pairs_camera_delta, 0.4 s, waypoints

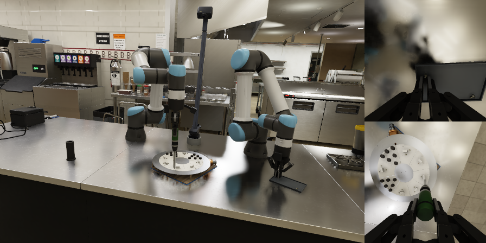R -34 40 1031, -4 97 23, -1 23 -97, 30. L 487 262 1115, -7 97 22, 70 21 -68, 7. Camera 532, 5 -97 -25

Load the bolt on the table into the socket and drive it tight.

R: position x=+0 y=+2 z=+1 rotation rx=-0.1 ry=+0.0 rz=+0.1 grip=-30 | L: position x=+0 y=+2 z=+1 grip=-7
